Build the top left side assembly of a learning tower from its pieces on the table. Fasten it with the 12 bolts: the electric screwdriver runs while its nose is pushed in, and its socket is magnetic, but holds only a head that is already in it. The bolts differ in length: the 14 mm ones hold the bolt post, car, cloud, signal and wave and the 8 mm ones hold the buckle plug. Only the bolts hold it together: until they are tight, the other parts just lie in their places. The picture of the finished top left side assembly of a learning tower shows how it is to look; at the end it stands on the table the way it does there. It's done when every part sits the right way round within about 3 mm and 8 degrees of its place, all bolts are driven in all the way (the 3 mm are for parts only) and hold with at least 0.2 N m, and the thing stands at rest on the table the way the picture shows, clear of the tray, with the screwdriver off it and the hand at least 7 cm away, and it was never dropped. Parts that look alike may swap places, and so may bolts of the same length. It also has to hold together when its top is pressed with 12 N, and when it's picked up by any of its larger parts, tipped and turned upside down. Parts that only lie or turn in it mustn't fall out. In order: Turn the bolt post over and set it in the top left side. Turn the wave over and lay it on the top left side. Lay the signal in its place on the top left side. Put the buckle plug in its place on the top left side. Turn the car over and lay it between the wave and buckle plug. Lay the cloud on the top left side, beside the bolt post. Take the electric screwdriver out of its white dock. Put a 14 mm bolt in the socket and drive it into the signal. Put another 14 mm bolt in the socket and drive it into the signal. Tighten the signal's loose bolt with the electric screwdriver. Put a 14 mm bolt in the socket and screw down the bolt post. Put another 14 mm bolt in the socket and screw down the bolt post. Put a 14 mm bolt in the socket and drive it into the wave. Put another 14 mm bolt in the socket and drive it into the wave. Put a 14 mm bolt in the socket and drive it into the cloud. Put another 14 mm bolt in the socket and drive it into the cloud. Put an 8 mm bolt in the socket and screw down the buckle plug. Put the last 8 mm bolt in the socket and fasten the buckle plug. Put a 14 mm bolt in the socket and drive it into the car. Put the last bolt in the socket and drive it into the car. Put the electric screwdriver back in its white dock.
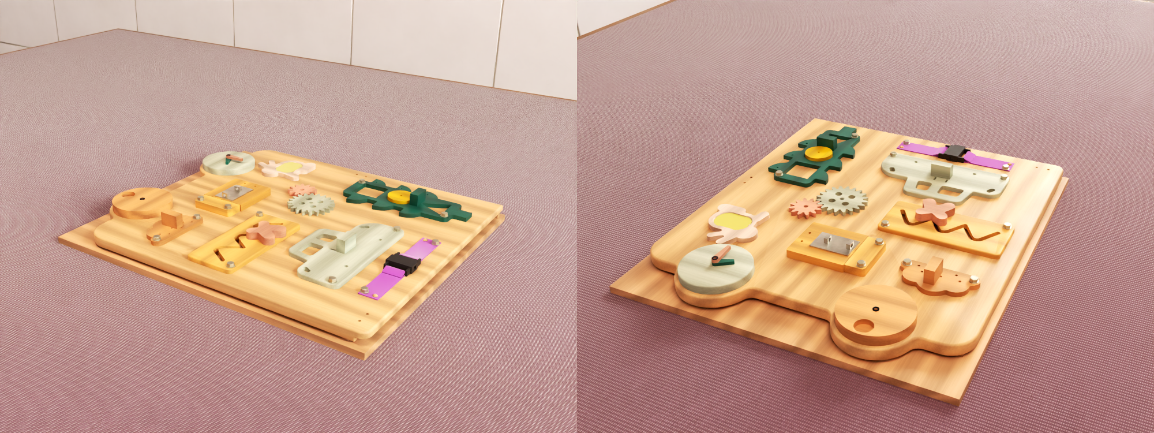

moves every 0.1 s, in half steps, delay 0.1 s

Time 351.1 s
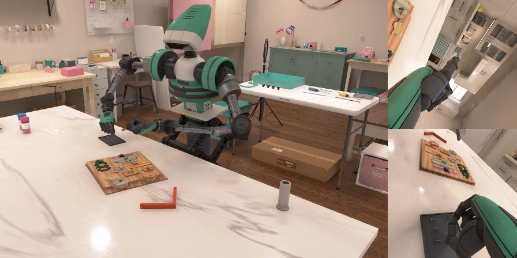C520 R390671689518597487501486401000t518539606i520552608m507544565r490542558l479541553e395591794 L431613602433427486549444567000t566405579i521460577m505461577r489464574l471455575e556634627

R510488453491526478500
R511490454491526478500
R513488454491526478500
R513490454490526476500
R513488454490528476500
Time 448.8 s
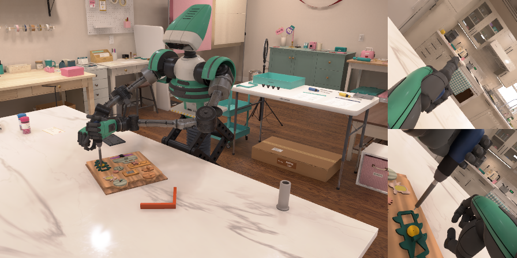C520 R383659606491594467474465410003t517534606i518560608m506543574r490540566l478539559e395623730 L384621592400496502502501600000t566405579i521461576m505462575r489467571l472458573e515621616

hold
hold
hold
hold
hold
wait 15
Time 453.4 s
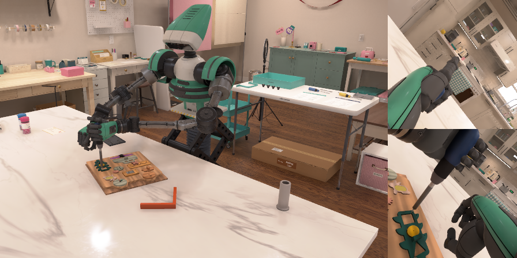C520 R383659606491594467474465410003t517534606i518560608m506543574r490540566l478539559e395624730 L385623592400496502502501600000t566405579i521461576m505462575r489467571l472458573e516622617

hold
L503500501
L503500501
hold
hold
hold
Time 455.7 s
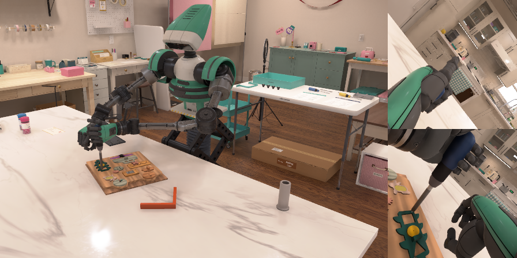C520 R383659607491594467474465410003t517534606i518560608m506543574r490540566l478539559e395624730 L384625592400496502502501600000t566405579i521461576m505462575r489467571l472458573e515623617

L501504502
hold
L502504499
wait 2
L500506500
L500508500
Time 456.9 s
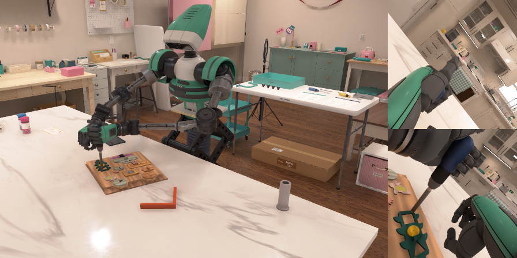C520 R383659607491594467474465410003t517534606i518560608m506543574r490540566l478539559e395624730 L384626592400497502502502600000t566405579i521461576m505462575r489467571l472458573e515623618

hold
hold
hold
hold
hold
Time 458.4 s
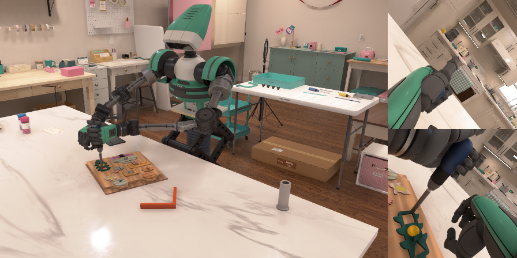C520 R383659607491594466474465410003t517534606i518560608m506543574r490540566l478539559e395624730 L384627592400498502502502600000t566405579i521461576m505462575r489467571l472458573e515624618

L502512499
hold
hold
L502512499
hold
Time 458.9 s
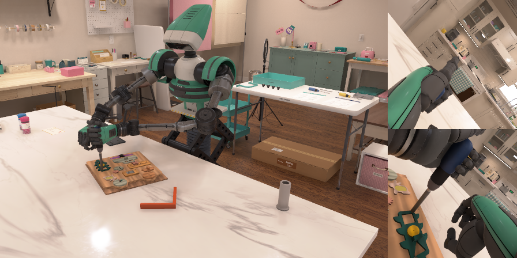C520 R383659607491594467474465410003t517534606i518560608m506543574r490540566l478539559e395624730 L384627592400498502502502600000t566405579i521461576m505462575r489467571l472458573e515624618

hold
L501514497
hold
hold
hold
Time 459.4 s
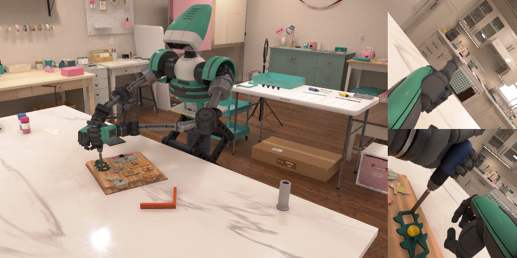C520 R383659607491594466474465410003t517534606i518560608m506543574r490540566l478539559e395624730 L384628592400498502502502600000t566405579i521461576m505462575r489467571l472458573e515624618

hold
hold
L502512499
hold
hold
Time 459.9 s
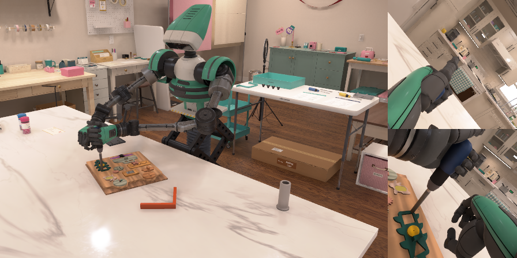C520 R383659607491594466474465410003t517534606i518560608m506543574r490540566l478539559e395624730 L384628592400498502502502600000t566405579i521461576m505462575r489467571l472458573e515624618

hold
L502512499
L502514499
hold
hold
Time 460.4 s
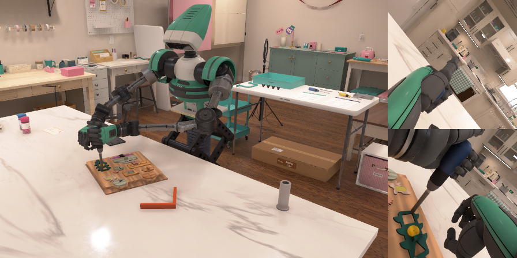C520 R383659607491594466474465410003t517534606i518560608m506543574r490540566l478539559e395624730 L384628592400498502502502600000t566405579i521461576m505462575r489467571l472458573e515624618

hold
hold
hold
hold
hold
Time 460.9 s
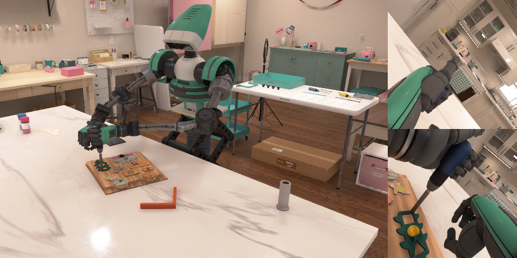C520 R383659607491594466474465410003t517534606i518560608m506543574r490540566l478539559e395624730 L384628592400498502502502600000t566405579i521461576m505462575r489467571l472458573e515624618

hold
hold
hold
L501514497
hold
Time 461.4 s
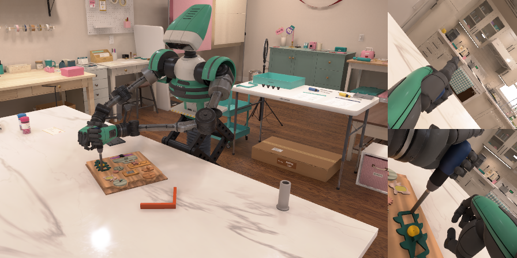C520 R383659607491594466474465410003t517534606i518560608m506543574r490540566l478539559e395624730 L384628592400498502501502600000t566405579i521461576m505462576r489466571l472458574e515624618

L500514500
hold
hold
hold
hold
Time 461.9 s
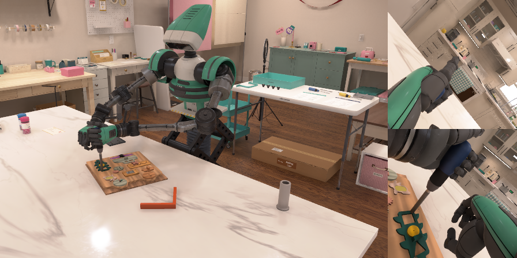C520 R383659607491594466474465410003t517534606i518560608m506543574r490540566l478539559e395624730 L384628592400498502502502600000t566405579i521461576m505462575r489467571l472458573e515624618

hold
hold
hold
hold
hold
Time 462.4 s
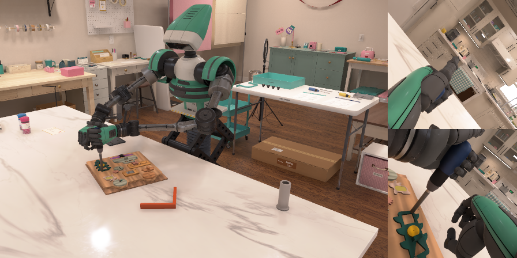C520 R383659607491594466474465410003t517534606i518560608m506543574r490540566l478539559e395624730 L384628592400498502502502600000t566405579i521461576m505462575r489467571l472458573e515624618

L502512499
L501508497502498504500
L503504496502494504500
L503496496501492502500
L504492498501494502500
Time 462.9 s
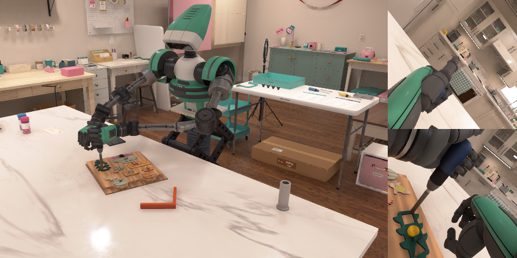C520 R383659607491594467474465410003t517534606i518560608m506543574r490540566l478539559e395624730 L384628592400498499499501600000t566405579i521461576m505462575r489467571l472458574e514624619

L502488499499496503500
L502486499
hold
hold
L501496502
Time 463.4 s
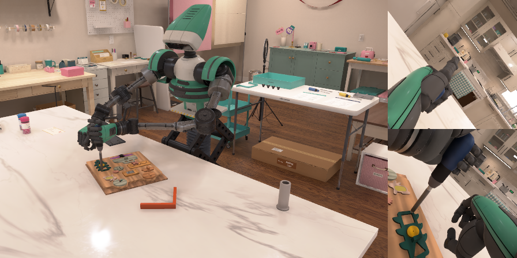C520 R383659606491594467474465410003t517534606i518560608m506543574r490540566l478539559e395623730 L384625591400496497497502600000t566405579i521461576m505462575r489467571l472458573e514624619

hold
L500496500
L500486500
L501476502
L501470502
L500474500
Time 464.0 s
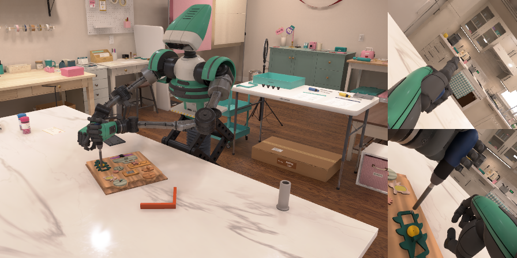C520 R383659606491594467474465410003t517534606i518560608m506543574r490540566l478539559e395623730 L384623591400496497497502600000t566405579i521461576m505462575r489467571l472458573e514623618

L500484500
hold
hold
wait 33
R501500506 L501492502
R502502513 L501484502
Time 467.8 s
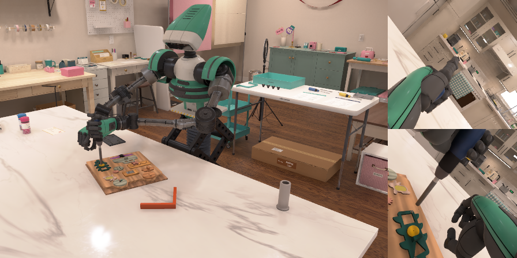C520 R383659606491594467474465410003t517534606i518560608m506543574r490540566l478539559e395624730 L384619591400496497497502600000t566405579i521461576m505462575r489467571l472458573e514622617

R500506527 L499478512500502500500
R496510542 L495476527500508500500
R492506551 L489480555500514500500e499492494
R486498552 L484492580499520498500
R477488547 L482502594499524498500
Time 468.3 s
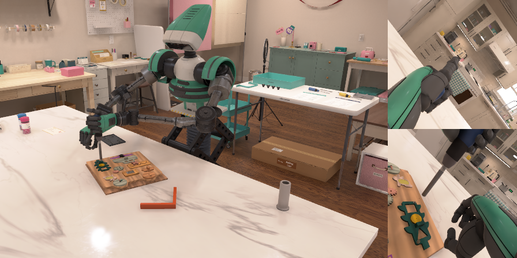C520 R382661615491594467474465410003t517534606i518560608m506543574r490540566l478539559e394625738 L383615597400496502502502600000t566405579i521461576m505462575r489467571l472458573e514621616

R470482539 L480508595500526500500
R472480529 L485518577500522500500
R480484519 L492528551500514500500
R489490510 L496532524500508500500e500510509
R496496504 L500526509
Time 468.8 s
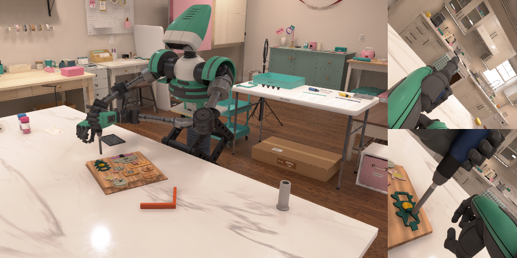C520 R375657624491594466474465410003t517534606i518560608m506543574r490540566l478539559e390621747 L378619619402495521521502598000t566405579i521461576m505462575r489467571l472458573e512624619

L501512502
L501506502499500498500
L500500500
hold
hold
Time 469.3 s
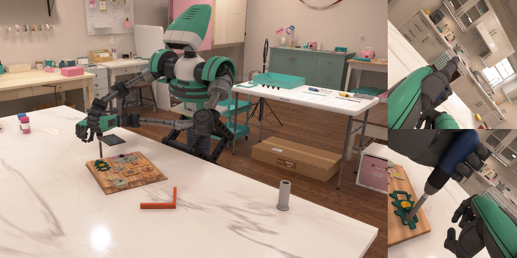C520 R374656625491594467474465410003t517534606i518560608m506543574r490540566l478539559e390621748 L378623621403495523523502597000t566405579i521461576m505462575r489467571l472458573e512626620

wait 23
L501502502
L501504502
L499506503
hold
hold
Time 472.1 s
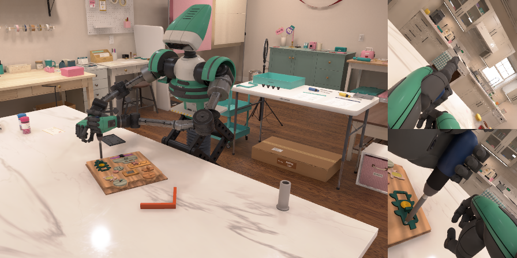C520 R375656625491594467474465410003t517534606i518560608m506543574r490540566l478539559e390621747 L378624621403495523523502597000t566405579i521461576m505462575r489467571l472458573e512626621

hold
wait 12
L500500500
hold
L500502500
hold
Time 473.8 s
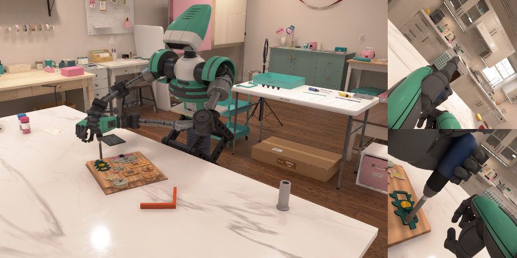C520 R375656625491594467474465410003t517534606i518560608m506543574r490540566l478539559e390621747 L378624621403495523523502597000t566405579i521461576m505462575r489467571l472458573e512626621

L503502501
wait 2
L500498500
hold
L500500500
L500504500
L500510500
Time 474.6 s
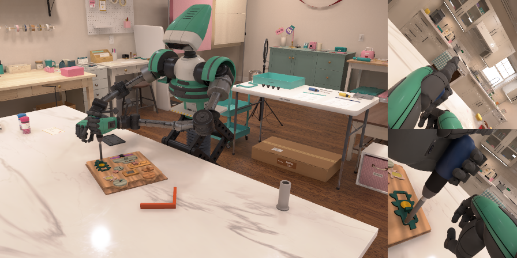C520 R375656625491594467474465410003t517534606i518560608m506543574r490540566l478539559e390621747 L378625621403495523523502597000t566405579i521461576m505462575r489467571l472458573e512627621

L500512500
L499514503
L499516503
hold
L500512500
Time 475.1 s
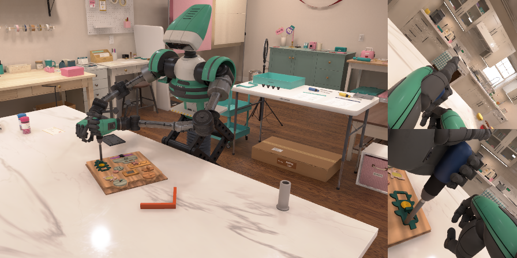C520 R375656625491594467474465410003t517534606i518560608m506543574r490540566l478539559e390621748 L378627621403496523523502597000t566405579i521461576m505462575r489467571l472458573e512627622

hold
L500510500
L500510500
hold
hold
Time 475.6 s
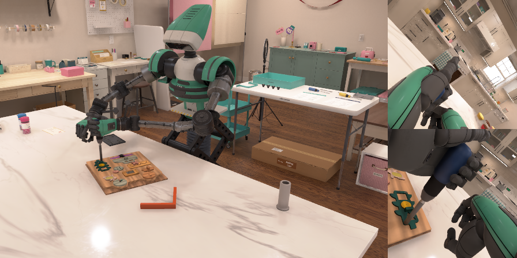C520 R375656625491594467474465410003t517534606i518560608m506543574r490540566l478539559e390621747 L378628621403497523523502597000t566405579i521461576m505462575r489467571l472458573e512627622

Le506538530
L500510500
L502512499
L500510500
L501512502m500499493r500499494
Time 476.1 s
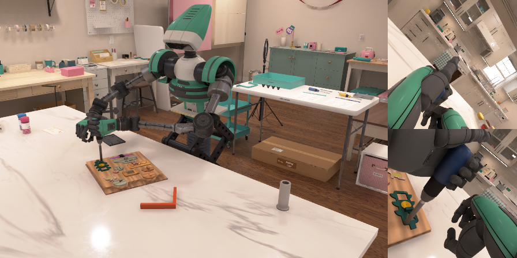C520 R375656625491594467474465410003t517534606i518560608m506543574r490540566l478539559e390621747 L378628621403497523523502597000t566405579i521461576m505462576r489467571l472458574e512631625

hold
L500512500
hold
hold
L502514499
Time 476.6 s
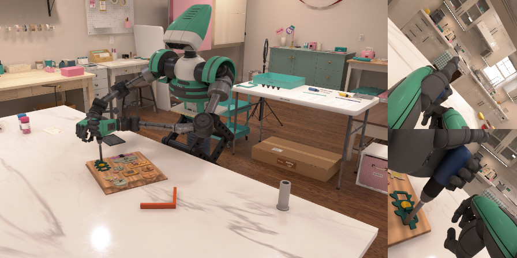C520 R375656625491594466474465410003t517534606i518560608m506543574r490540566l478539559e390621747 L377628621403497523523503597000t566405579i521461576m505462575r489467571l472458573e512632626

hold
hold
hold
hold
hold
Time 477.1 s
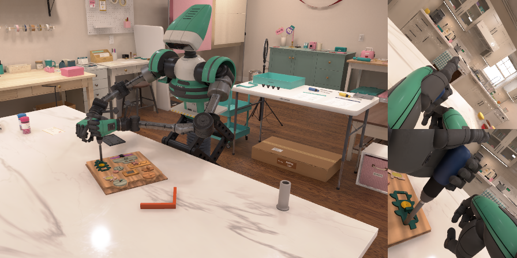C520 R375656625491594466474465410003t517534606i518560608m506543574r490540566l478539559e390621747 L378628621403497523523503597000t566405579i521461576m505462575r489467571l472458573e512632625

hold
hold
hold
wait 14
L502510499503498501500
L501508497503496501500
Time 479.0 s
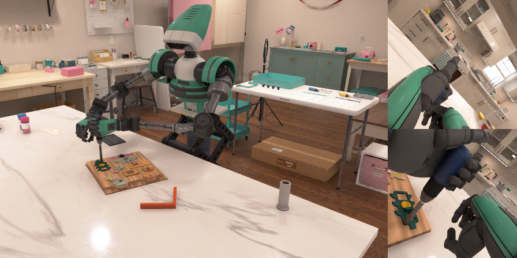C520 R375656625491594466474465410003t517534606i518560608m506543574r490540566l478539559e390621747 L378628621403497523523503597000t566405579i521461576m505462575r489467571l472458573e512632625

L501500497502494504500
L501494497501492502500
L502490499
L502486499501498502500
L502484499
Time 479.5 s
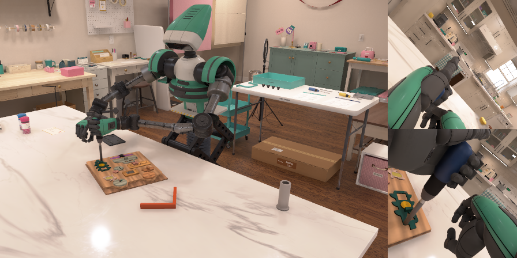C520 R375656625491594467474465410003t517534606i518560608m506543574r490540566l478539559e390621747 L378627620402497518518502598000t566405579i521461576m505462575r489467571l472458574e512632626

hold
hold
hold
hold
L501494502
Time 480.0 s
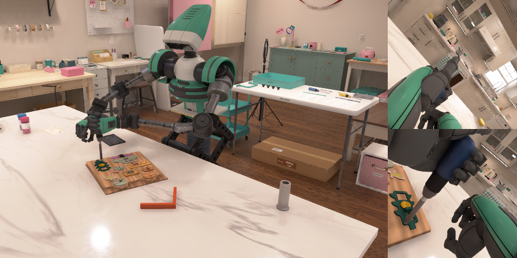C520 R375656625491594467474465410003t517534606i518560608m506543574r490540566l478539559e390621748 L378625620402495518518502598000t566405579i521461576m505462575r489467570l472458573e512632626

L501482502
L501472502
L501470502
L501478502
hold
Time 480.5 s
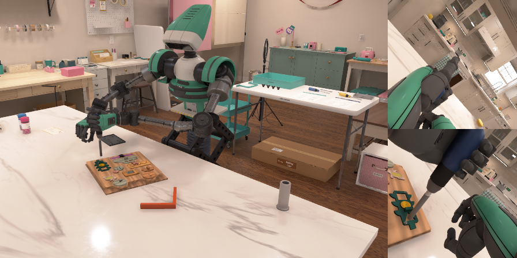C520 R375656625491594467474465410003t517534606i518560608m506543574r490540566l478539559e390621748 L378620620402495518518502598000t566405579i521461576m505462575r489467570l472458573e511630625

hold
hold
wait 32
L502498499
L507498496503498501500
L519498488507498505500e517502494
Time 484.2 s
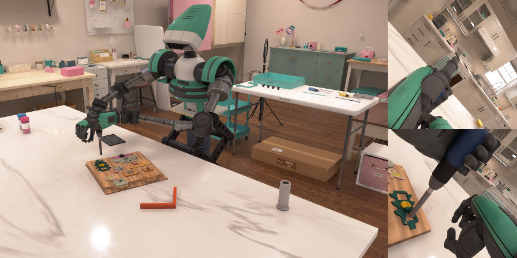C520 R375656625491594467474465410003t517534606i518560608m506543574r490540566l478539559e390621747 L378619620402495518518502598000t566405579i521461576m505462575r489467570l472458573e511630624

L536500478513498513500e531504491
L549500469521496519500
L561498465528498524500e553516498
L570498465532498529500e561516497
L576498464534500532500e565518501
